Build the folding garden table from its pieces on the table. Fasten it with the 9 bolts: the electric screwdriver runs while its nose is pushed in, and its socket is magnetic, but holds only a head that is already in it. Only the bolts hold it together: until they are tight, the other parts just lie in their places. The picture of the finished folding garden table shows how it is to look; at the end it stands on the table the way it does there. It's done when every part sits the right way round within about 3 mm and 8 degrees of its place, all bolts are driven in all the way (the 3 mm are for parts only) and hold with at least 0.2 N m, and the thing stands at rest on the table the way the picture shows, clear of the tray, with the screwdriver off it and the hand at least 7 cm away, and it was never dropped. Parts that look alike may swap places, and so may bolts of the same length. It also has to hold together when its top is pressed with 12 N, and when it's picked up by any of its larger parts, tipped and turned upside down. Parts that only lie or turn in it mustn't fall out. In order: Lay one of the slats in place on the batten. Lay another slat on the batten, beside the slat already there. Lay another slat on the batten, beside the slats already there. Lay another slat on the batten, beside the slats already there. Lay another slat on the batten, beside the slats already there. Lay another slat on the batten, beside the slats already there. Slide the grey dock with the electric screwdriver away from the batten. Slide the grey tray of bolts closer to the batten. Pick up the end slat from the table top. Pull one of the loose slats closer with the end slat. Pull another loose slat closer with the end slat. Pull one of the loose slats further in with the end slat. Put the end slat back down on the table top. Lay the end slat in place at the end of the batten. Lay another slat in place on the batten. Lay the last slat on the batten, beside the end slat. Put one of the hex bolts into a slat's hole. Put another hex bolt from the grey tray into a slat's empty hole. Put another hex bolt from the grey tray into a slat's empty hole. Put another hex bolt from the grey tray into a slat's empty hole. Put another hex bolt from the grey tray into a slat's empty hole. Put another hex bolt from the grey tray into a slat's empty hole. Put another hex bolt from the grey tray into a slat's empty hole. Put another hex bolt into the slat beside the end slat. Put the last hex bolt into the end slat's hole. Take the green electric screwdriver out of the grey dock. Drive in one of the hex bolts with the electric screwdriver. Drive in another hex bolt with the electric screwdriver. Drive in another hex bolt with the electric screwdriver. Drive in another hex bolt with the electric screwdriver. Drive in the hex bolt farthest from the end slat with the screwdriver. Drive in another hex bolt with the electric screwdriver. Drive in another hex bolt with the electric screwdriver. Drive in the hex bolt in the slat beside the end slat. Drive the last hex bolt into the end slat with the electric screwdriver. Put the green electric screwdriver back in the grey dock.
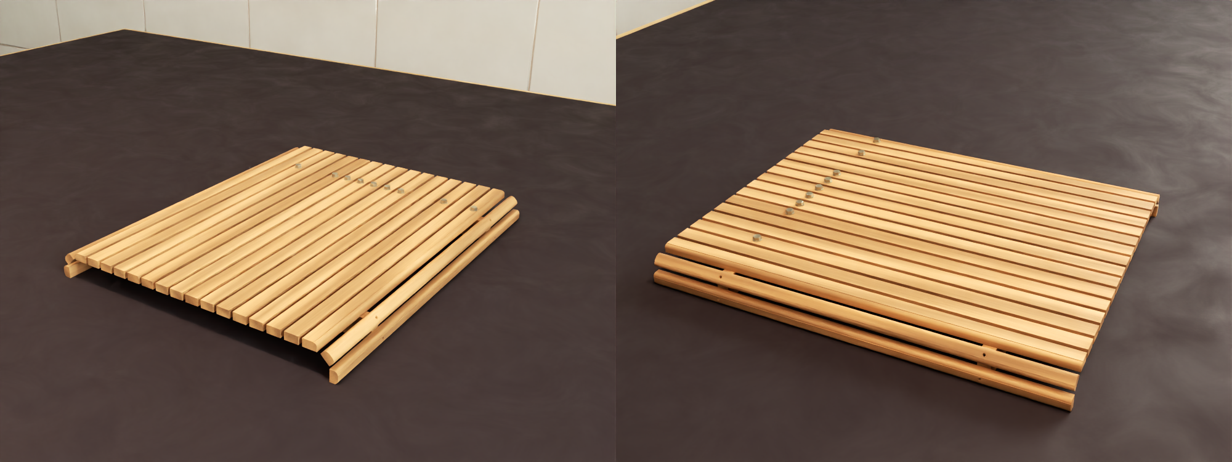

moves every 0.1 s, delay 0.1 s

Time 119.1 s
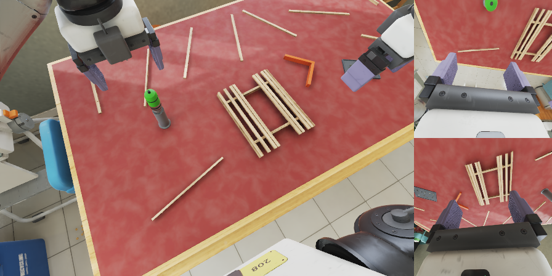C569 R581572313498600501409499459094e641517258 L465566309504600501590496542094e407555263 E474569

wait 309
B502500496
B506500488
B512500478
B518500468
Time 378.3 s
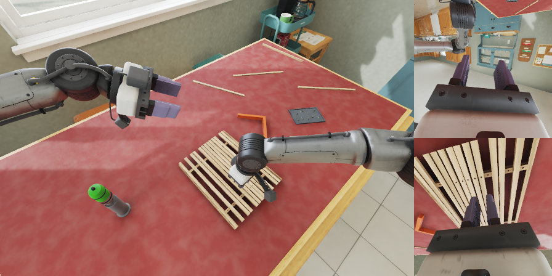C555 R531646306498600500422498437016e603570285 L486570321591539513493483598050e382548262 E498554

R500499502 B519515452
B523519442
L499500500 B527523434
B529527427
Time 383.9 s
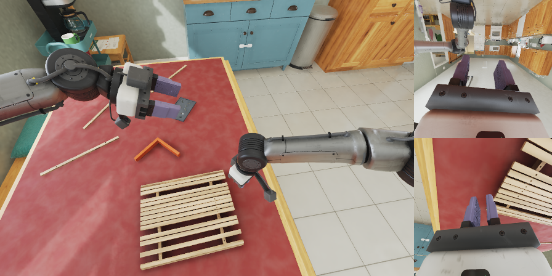C554 R524642311498600500423498437016e597567290 L480566325591539513493483598050e376544267 E498554

B499507488
B499506489
B499506490
B499506491
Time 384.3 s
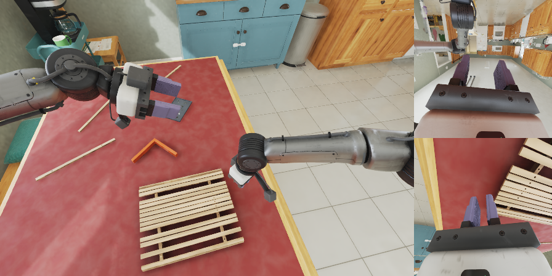C554 R524642312498600500423499437016e597566290 L480566325591539513493483598050e376544267 E498554

B500505492
B500504492
B499504493
B499503494
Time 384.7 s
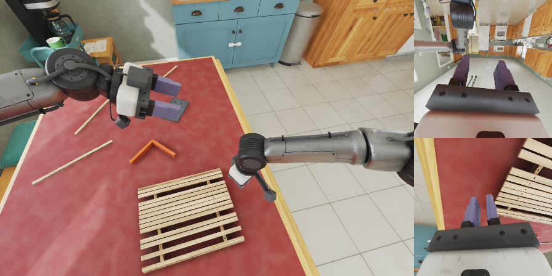C554 R528641311498600500423499437016e601566289 L484565325591539513493483598050e380544266 E498554

B499503496
B500502497
B500502497
hold
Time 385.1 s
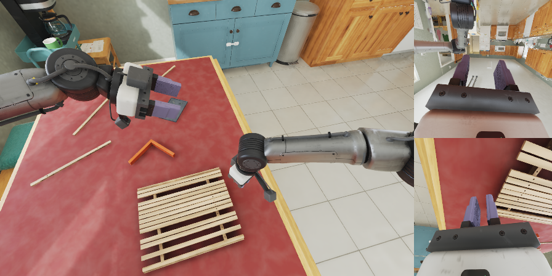C554 R528641311498600500423498437016e601566289 L484565325591539513493483598050e380544266 E498554

B500501497
B499507488
B496516471
B494526454
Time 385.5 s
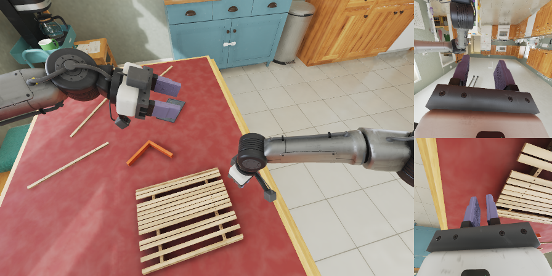C554 R529641311498600500422499437016e601566289 L485565325591539512494483598050e380544266 E498554

B493533441
B491535434
B489534432
B489529438
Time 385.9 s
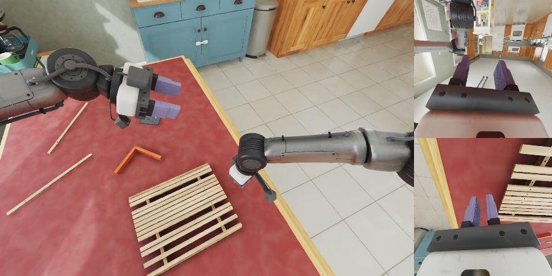C555 R532646305498600500421498438016e604571284 L488570320591540511495483598050e383548261 E498554

B490523449
B492515465
B496507483
hold
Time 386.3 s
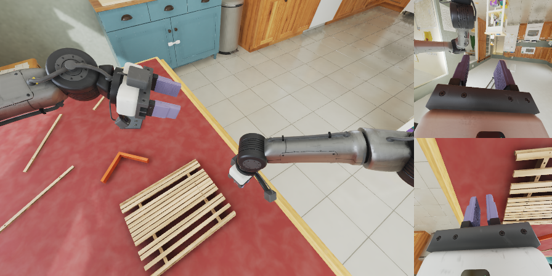C554 R530645310498600500423498437016e603570289 L486569324591540513493483598050e382547266 E498554

hold
hold
hold
hold
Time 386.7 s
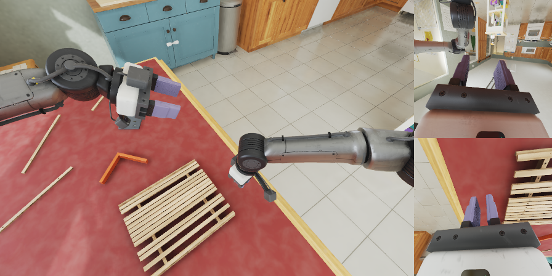C554 R529645310498600500423499436016e603570289 L485569324591539514493483598050e381547266 E498554

hold
hold
hold
hold
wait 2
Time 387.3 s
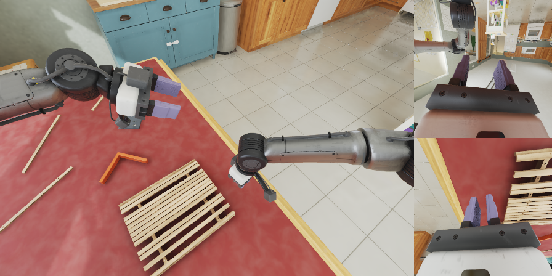C554 R529645310498600500423499436016e603570289 L485569324591539513493483598050e381547266 E498554

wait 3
E503500
E520500
E548500
E582500
E614500
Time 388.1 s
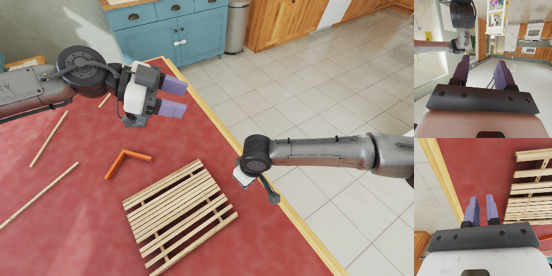C554 R532645309498600500421499439016e605570285 L489569325591539510496483599050e383547270 E501554

E637500
E648500
E648500
E635500
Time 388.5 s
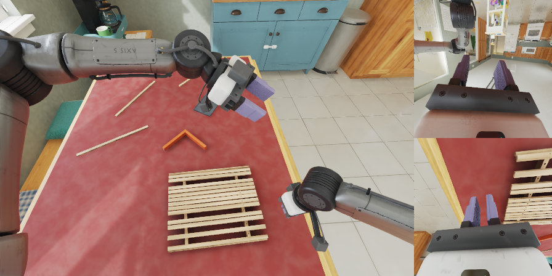C554 R565642287498600501402499482016e618567232 L533566320586539468541483589050e414545320 E536554

E611500
E577500
hold
hold
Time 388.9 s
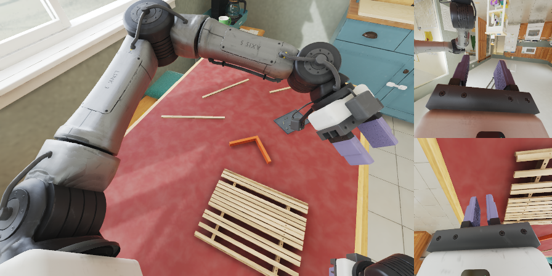C554 R585644251499600501407499536016e602569176 L575568296557539428582483555050e473546357 E561554

hold
hold
hold
hold
hold
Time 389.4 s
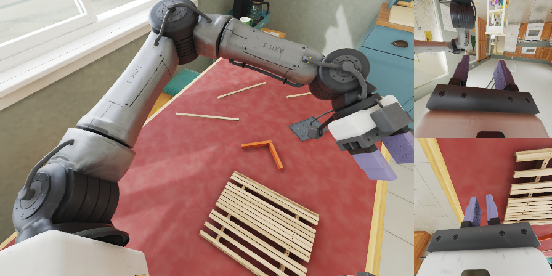C553 R582645238499600502411499546016e590569162 L577569284548539422588483545050e482547356 E564554

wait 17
L498502503500500501500
L496504508501499502500
L491509516502497505500
L485515526503496508500
L480521534504495511500
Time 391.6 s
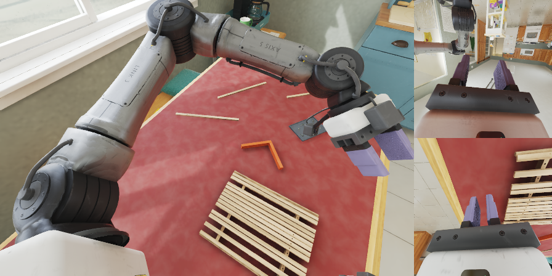C553 R582645238499600502411499546016e590569162 L575570287548542423587486547050e480547357 E564554

L476524541506494513500
L474526544506493514500e470494507
L473526544506492513500
L473527544506492513500
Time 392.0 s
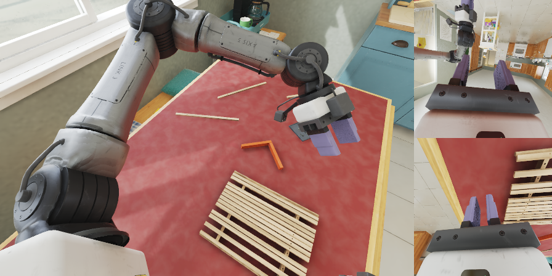C553 R582645238499600502411498546016e590569162 L566580303546556431584497554050e468546361 E564554

L473528545506492513500
L474528545507491513500
L474528545507490513500e475514506
L474528545507490512500
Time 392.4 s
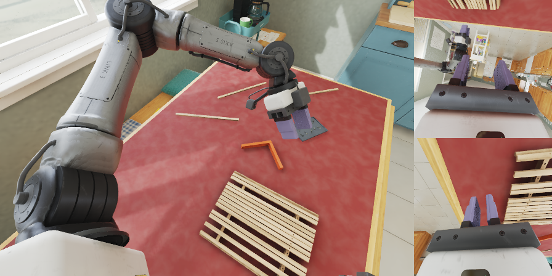C553 R582645238499600502411498546016e590570162 L553593324542571443575508565050e454549364 E564554

L474528545507490512500e476521506
L473528545507490512500
L473529545507489511500
L473529545507489510500e480515502
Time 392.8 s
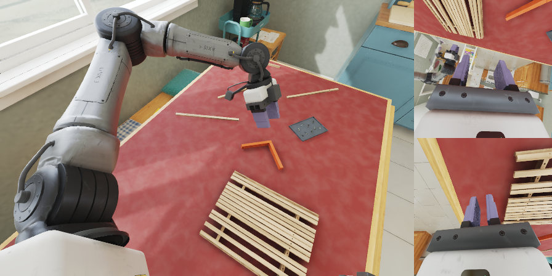C553 R582645238499600502411498546016e590569162 L543604341537581455564513575050e446555366 E564554

L473529545508489510500
L473530546508488510500e484517501
L473529546508488510500
L472530546508488509500
